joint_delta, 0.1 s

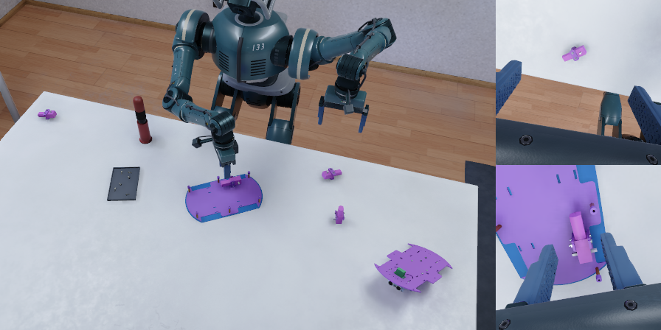R joints 72 -9 -53 62 53 -114 112, 508 61 92, 0 0 -100, -82 -57 0, 46. L joints -21 130 34 81 126 -101 14, 426 405 320, 0 1 -100, 0 -100 -1, 110. Torso joints 254. Base. Camera 1578 466 1378, -64 -19 -74, -29 96 0

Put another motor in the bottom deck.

R516505486499525503509500 L500502501496501497499500 T498 B500500500
